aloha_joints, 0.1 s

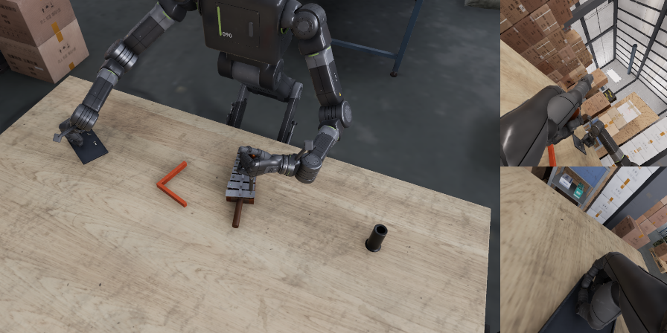R joints 46 37 -43 65 13 -104 112, 510 -474 -1, -1 -9 -100, -20 -98 9, 0, tips 17 37 106, 19 56 108, 7 43 74, -10 40 66, -22 39 60. L joints 17 30 -4 89 129 -62 8, 464 174 234, -25 -95 19, -97 23 -11, 0, tips 69 -94 79, 22 -33 69, 5 -29 61, -12 -28 58, -29 -50 72. Torso joints 283. Base. Camera 1167 517 1083, -58 -25 -77, -40 91 1
[0.292, 0.528, -0.072, 1.556, 2.256, -1.086, 0.134, 0.00, 0.069, -0.094, 0.079, 0.022, -0.033, 0.069, 0.005, -0.029, 0.061, -0.012, -0.028, 0.058, -0.029, -0.050, 0.072, 0.805, 0.640, -0.744, 1.128, 0.229, -1.808, 1.946, 0.00, 0.017, 0.037, 0.106, 0.019, 0.056, 0.108, 0.007, 0.043, 0.074, -0.010, 0.040, 0.066, -0.022, 0.039, 0.060, 0.283, 0.000, 0.000, 0.000]

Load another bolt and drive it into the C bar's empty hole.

[0.293, 0.530, -0.073, 1.559, 2.254, -1.085, 0.135, 0.00, 0.064, -0.096, 0.080, 0.022, -0.035, 0.064, 0.005, -0.033, 0.058, -0.012, -0.030, 0.054, -0.029, -0.050, 0.072, 0.804, 0.640, -0.744, 1.126, 0.229, -1.806, 1.947, 0.00, 0.017, 0.038, 0.107, 0.019, 0.052, 0.108, 0.007, 0.043, 0.074, -0.010, 0.040, 0.066, -0.022, 0.040, 0.060, 0.283, 0.000, 0.000, 0.000]
